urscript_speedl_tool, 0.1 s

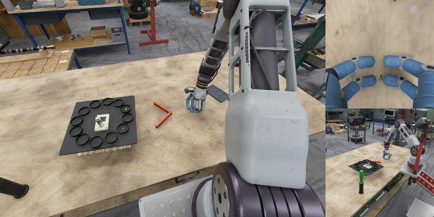R 170 602 522, -20 93 -31, -32 24 92, 12, tips 19 -14 130, 18 14 130, -18 14 131, -18 -14 131. Base. Head -16 48. Camera 614, 0 74 67, 100 0 0

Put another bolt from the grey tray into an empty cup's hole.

speedl(in_tool([-0.001, -0.001, -0.026, -0.21, 0.88, -0.20]), a=5)
rq_move(231)
set_thumb([0.000, 0.000, 0.000])
set_index([0.000, 0.000, 0.000])
set_middle([0.000, 0.000, 0.000])
set_ring([0.000, 0.000, 0.000])
set_base([0.000, 0.000, 0.00])
set_head([0.00, 0.00])
